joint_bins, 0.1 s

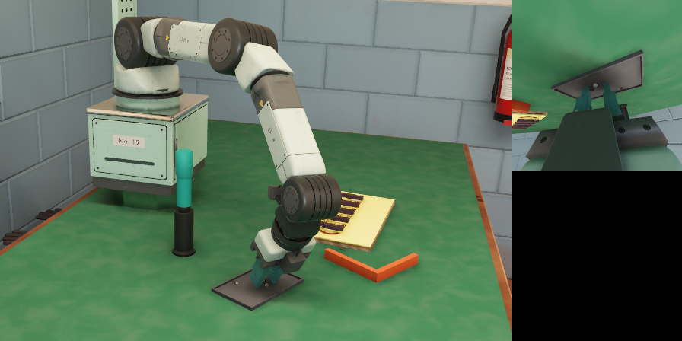R joints 38 80 -12 55 12 79 -5, 369 -376 23, -38 37 -85, -70 -71 0, 24. Camera 577 -1385 552, -21 93 -31, 97 24 4

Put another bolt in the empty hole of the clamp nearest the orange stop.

128 128 128 127 128 129 128 66
